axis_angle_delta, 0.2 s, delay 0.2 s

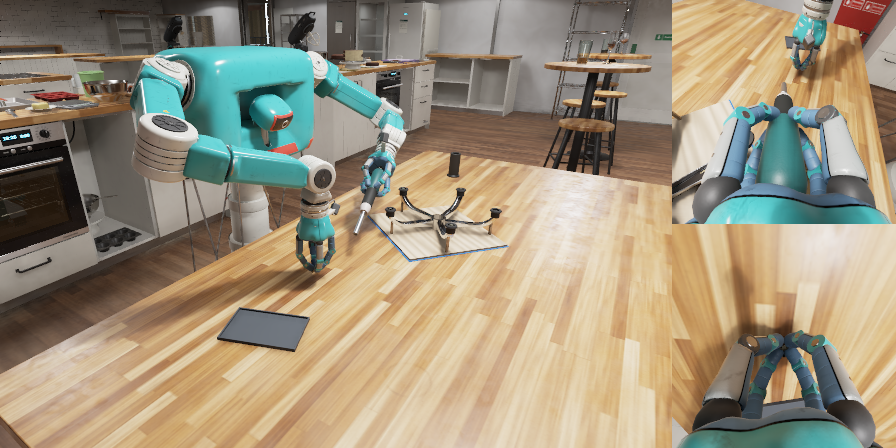R 422 -213 32, 0 0 -100, 77 -64 0, 7, tips 0 -10 123, 10 0 123, 0 10 123, -10 0 123. L 407 61 135, 22 -88 -42, -51 -47 72, 24, tips 0 16 122, 15 0 122, 0 -22 122, -22 0 122. Base. Camera 930 -887 512, -51 76 -41, 83 56 0

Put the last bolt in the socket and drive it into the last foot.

right position: -0.2 1.4 -1.7; rotation: -0.01 0.02 1.00 9.8; gripper: 0.0; thumb: 0.0 0.5 -0.3; index: -0.5 -0.1 -0.2; middle: -0.1 -0.5 -0.3; ring: 0.6 -0.1 -0.3
left position: -3.4 -6.1 -6.0; rotation: -0.75 -0.64 -0.13 14.7; gripper: 0.9; thumb: 0.0 -1.5 -0.8; index: -2.6 -0.8 -1.8; middle: 0.0 3.2 -2.1; ring: 3.0 -0.8 -1.9
base: 0.0 0.0 0.0
